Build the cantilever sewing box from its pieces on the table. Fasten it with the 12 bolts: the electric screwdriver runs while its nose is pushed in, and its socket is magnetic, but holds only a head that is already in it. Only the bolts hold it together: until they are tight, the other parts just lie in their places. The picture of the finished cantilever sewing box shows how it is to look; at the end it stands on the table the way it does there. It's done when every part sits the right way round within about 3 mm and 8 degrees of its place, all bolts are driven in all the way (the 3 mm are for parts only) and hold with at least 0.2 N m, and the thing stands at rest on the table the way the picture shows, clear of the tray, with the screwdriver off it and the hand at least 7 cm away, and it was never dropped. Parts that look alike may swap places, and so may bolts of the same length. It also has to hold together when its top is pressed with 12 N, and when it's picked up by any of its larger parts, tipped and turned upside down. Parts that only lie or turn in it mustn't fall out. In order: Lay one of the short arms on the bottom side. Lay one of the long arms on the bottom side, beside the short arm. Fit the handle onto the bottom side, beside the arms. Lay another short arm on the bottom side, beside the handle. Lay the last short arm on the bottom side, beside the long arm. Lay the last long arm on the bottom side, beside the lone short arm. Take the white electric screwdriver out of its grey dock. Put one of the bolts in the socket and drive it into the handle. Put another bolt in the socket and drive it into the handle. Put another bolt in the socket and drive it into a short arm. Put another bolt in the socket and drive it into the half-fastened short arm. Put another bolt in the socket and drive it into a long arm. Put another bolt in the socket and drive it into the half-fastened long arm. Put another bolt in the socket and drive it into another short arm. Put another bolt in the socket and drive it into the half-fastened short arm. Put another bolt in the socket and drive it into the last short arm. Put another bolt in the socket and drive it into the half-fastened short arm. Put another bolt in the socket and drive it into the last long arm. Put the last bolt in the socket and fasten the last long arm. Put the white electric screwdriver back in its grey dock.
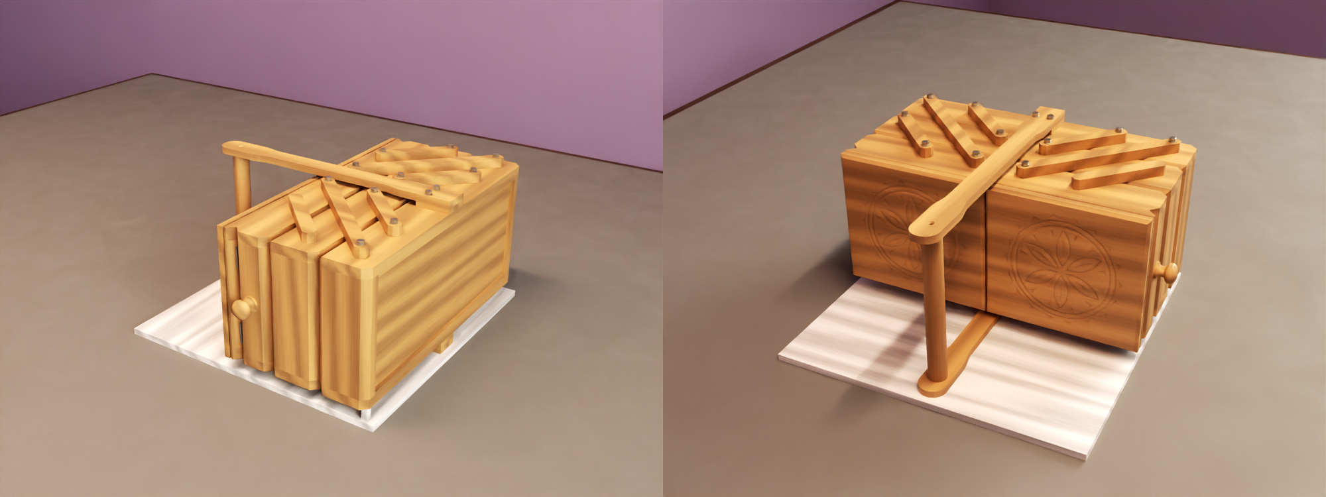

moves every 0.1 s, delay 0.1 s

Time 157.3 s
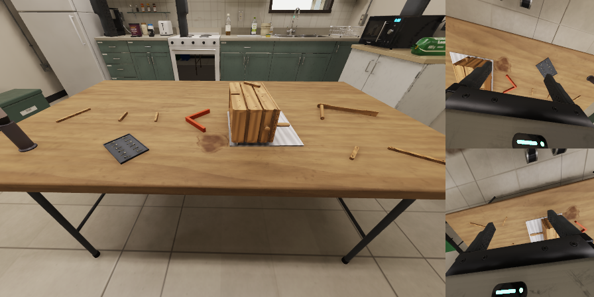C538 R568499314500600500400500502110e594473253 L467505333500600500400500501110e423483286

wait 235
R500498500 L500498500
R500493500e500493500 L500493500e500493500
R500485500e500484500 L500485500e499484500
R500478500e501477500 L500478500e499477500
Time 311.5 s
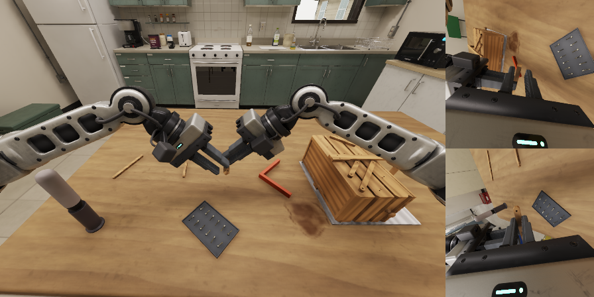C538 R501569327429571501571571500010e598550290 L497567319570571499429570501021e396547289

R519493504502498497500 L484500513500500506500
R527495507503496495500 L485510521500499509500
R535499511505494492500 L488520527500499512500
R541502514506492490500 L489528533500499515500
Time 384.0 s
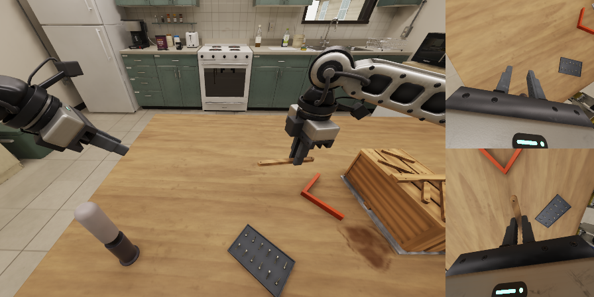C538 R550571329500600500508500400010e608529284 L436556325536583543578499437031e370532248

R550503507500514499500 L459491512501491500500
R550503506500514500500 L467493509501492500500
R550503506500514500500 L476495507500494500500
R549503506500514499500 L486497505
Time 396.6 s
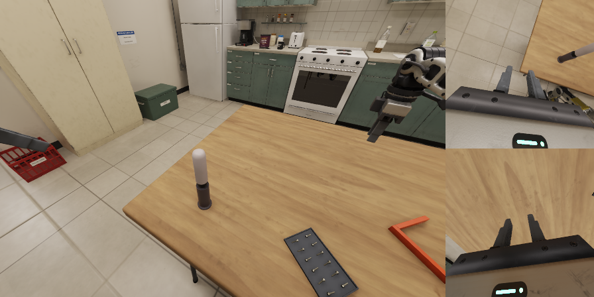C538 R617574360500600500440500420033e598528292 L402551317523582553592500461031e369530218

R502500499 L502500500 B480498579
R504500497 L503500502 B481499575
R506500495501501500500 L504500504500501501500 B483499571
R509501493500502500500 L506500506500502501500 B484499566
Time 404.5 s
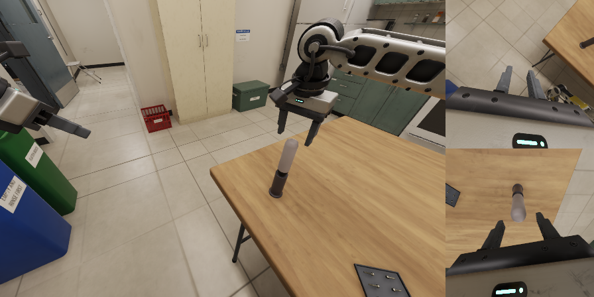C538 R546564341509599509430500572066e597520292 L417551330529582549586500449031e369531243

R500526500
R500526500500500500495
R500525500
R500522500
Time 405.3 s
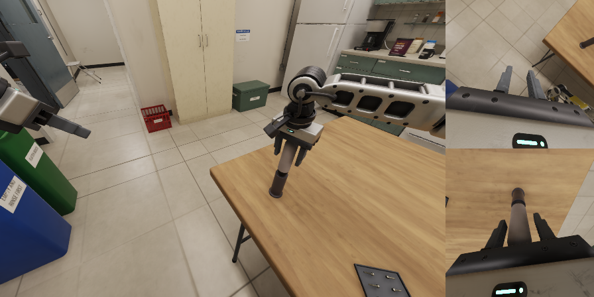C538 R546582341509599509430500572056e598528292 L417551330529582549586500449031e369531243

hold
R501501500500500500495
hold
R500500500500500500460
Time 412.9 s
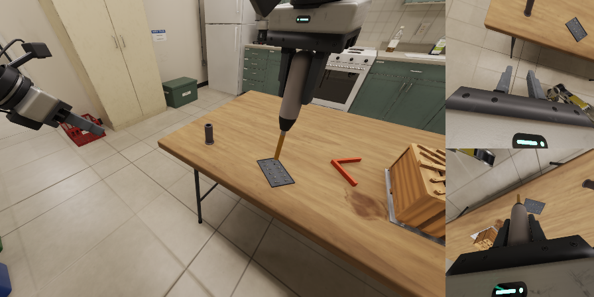C538 R529528325509599509432499574036e585491286 L421551333531582548584500446031e370531248

R498500503 L497501500 B521499477
R510500499499503500500 L510501508499502500500 B531498462
R518500496499505500500 L520500514499505500500 B541498450
R519499495500505500500 L521500515500506500500 B549498440
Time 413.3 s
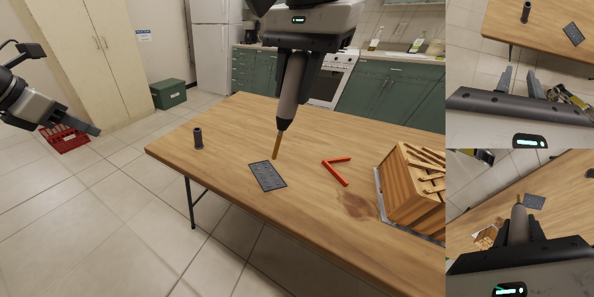C538 R531528324509599508434500575036e587492285 L423551334532582547583500444031e371532251

R516499495500505500500 L518501514500505500500 B555497432
R514499494500504500500 L516500511500504500500 B559496427
R512499495500503500500 L514499508500503500500 B562495424
R508499497500503500500 L510499505500502500500 B563495423
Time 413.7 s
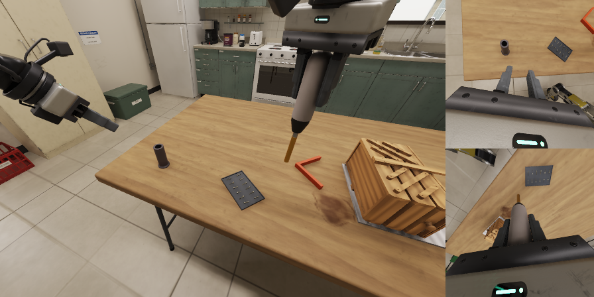C538 R538528322510599508439500579036e592493282 L430551339535582545579499439031e373532259

R504498498 L505500503 B562496425
R500498499 L500500500 B558496429
R496498500500499500500 L495500496501499500500 B551497436
R493498502500497500500 L491499493501498500500 B544497446
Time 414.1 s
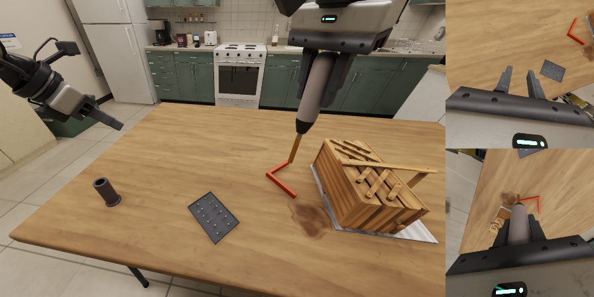C538 R538528322510599507440500580036e592493281 L431552339535582545579499439031e373532259

R489498503500496500500 L487498490501497500500 B535498457
R485498505500495500500 L483499488500495500500 B525499469
R482499505500495500500 L480500485500494500500 B514500483
R479498504501494500500 L477499483500494500500
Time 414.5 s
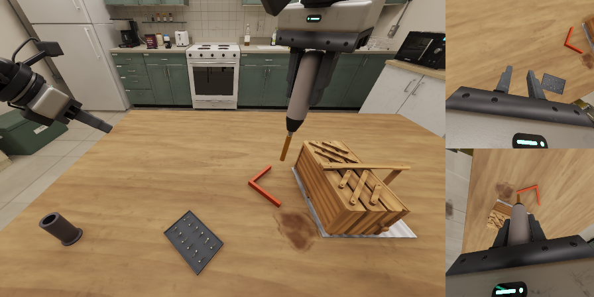C538 R532528324509599507435500576036e587492284 L424551335532582547583500444031e371532251

R479498504501495500500e483495506 L478499484500495500500
R485498503501496500500 L484500488500496500500
R493499502 L492500494
hold
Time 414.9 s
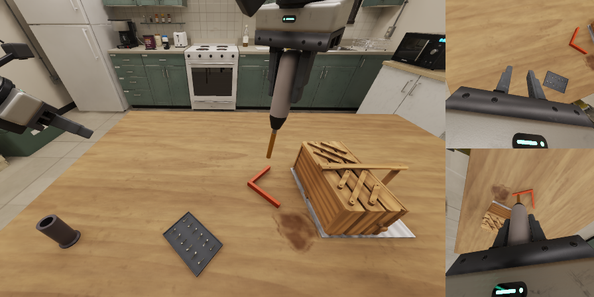C538 R526528326509599509430500572036e583491287 L417551330529582549586500449031e369531244

L500500500
hold
R499498500
L500500499
hold
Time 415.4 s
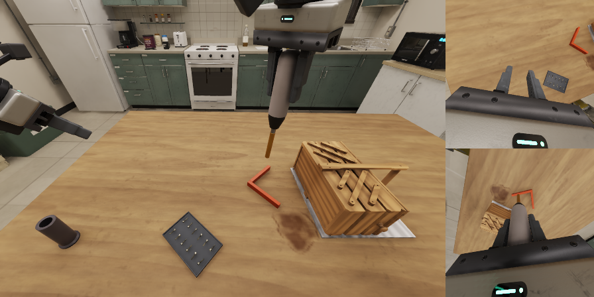C538 R526528326509599509430500572036e582491287 L417551330529582549586500449031e369531243

L500500500
hold
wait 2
L502501499
L506505497499501501503
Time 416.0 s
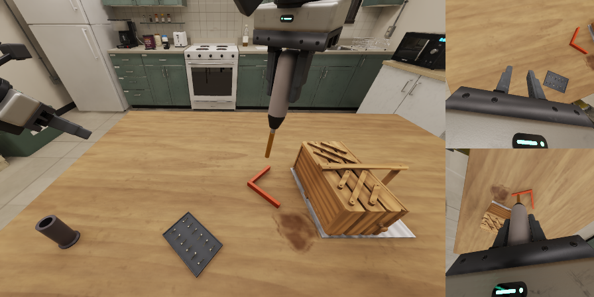C538 R526528326509599509430500572036e582491287 L417551330529582549586500449031e369531243

L511510494498501502500
L518517490496501504495
L524523485495502505500
L529528482494503506490
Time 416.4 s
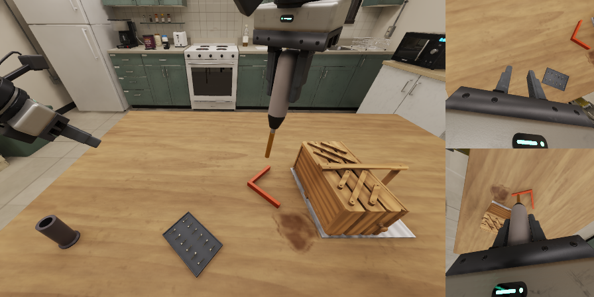C538 R526528326509599509430500572036e582491287 L425558326526586544585501447026e370532246

L533530481493503506500
L535530481492503506496
L535531480492503506500
L535531480493504506496
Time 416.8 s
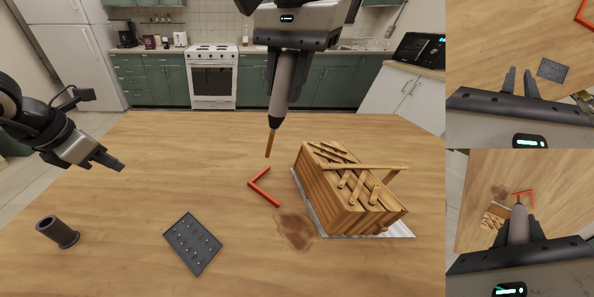C538 R526528326509599509430500572036e582491287 L439571318520592533582503443018e372535256

L535531479493504506500
L536530480492504506496
L536530480492503506500e523511540
L535530480492503505500
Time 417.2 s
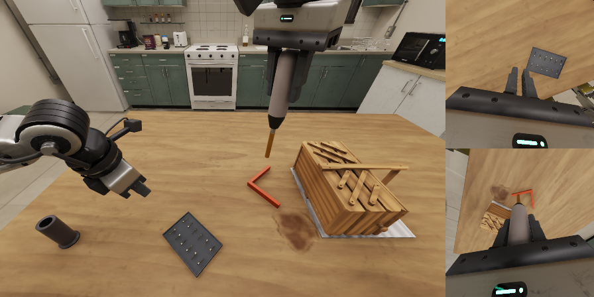C538 R526529326509599509430500572036e582491287 L456587308512597521578503438010e380541273

L535530480492504505500
L535531480492504505500
L535529481492504505500
L533528481493503505503
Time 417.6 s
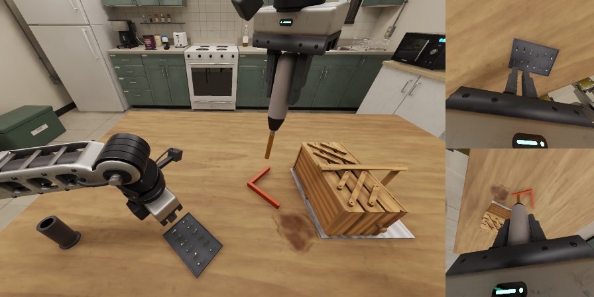C538 R526529326509599509430500572036e582491287 L469598301506599510575502434010e395549288

L530528483493503505500
L524527485494503504496
L518525489496502502500e521513510
L511521493498501501500
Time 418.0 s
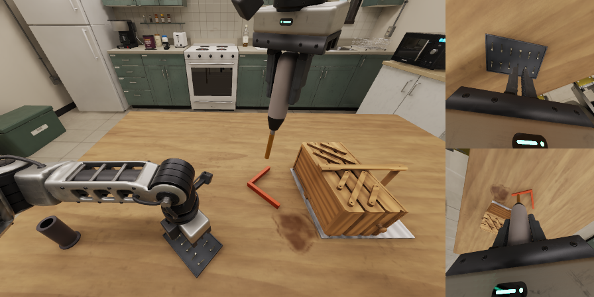C538 R526528326509599509431499572036e582491287 L480609295500600501572500431009e408556295

L506515497
L503510498
L501506499
L500503500
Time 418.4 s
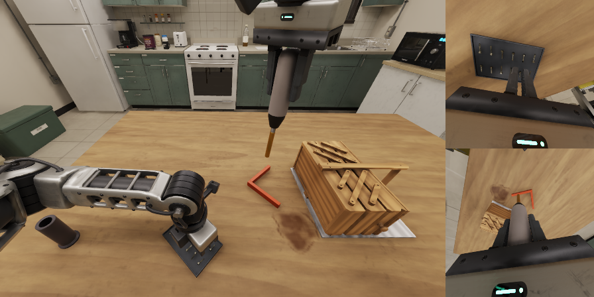C538 R526528326509599509430499572036e582491287 L482614294500600500572500431009e410558295

hold
hold
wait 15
L501501500
L501502501
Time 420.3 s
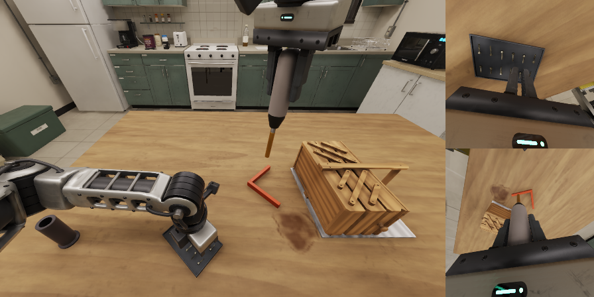C538 R526528326509599509430500572036e582491287 L482614294500600500572500431009e410558295

L502503501
L503504501
L503504502
L503504502
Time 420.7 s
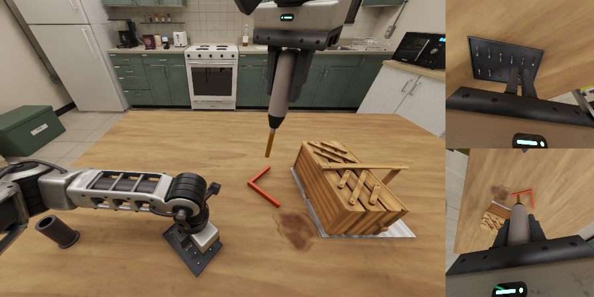C538 R526528326509599509430500572036e582491287 L483616295500600500572500431009e411559295

L503504502
L503505502
L503505502
L503504502
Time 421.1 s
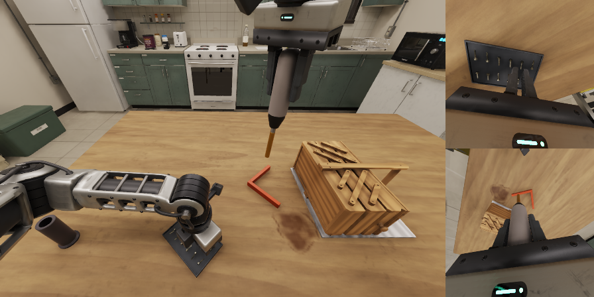C538 R526528326509599509430500572036e582491287 L484618296500600500572500431009e412560296

L502504501
L502504501
L502505501
L501505501
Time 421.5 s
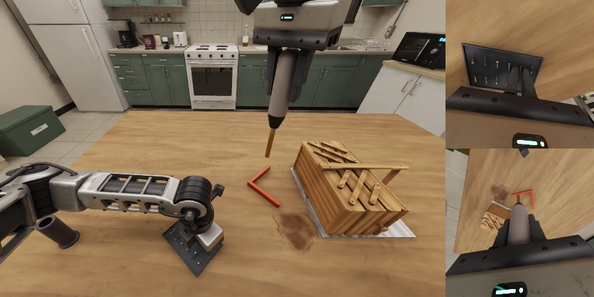C538 R526528326509599509430500572036e582491287 L485619296500600500572500431009e413561296

L500504500
L500502500
L500502500
L500502500499500500491
hold
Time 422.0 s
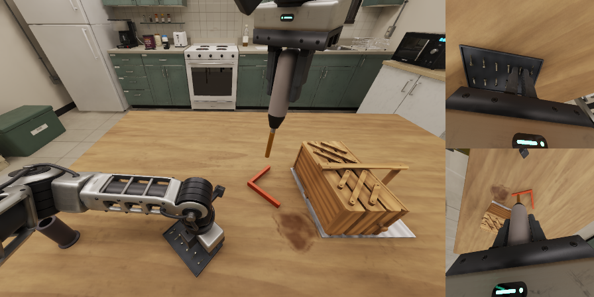C538 R526528326509599509430499572036e582491287 L485620297500600500572500431009e413561296

L500502500500500500500
hold
hold
hold
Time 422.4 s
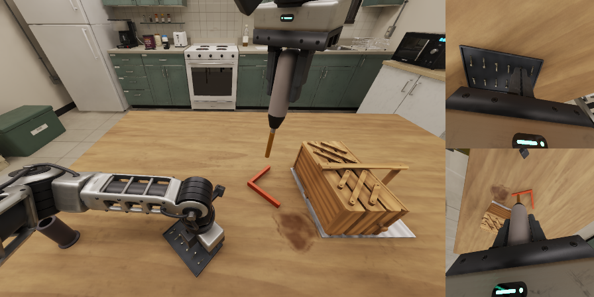C538 R526528326509599509430499572036e582491287 L485620297500600500572500431001e413561296

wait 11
L500501499
L500499499
L501494500500501499500
L503488502500502497500
L507482505500504492500
L513478508501507487500
